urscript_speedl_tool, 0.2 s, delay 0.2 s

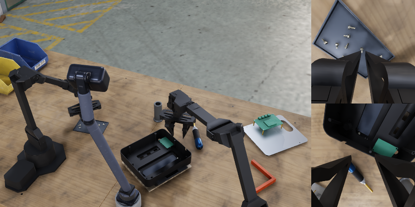R 78 1167 1229, 7 100 -5, -91 8 42, 46. L -350 1254 1409, -1 100 0, -92 -1 -39, 8. Camera 1282, -1 63 78, 100 2 0

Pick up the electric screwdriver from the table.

speedl(in_tool([-0.168, -0.105, 0.067, -0.25, -0.52, -0.83]), a=5) # right
rq_move(77) # right
speedl(in_tool([0.000, 0.000, 0.000, 0.00, 0.00, 0.00]), a=5) # left
rq_move(223) # left
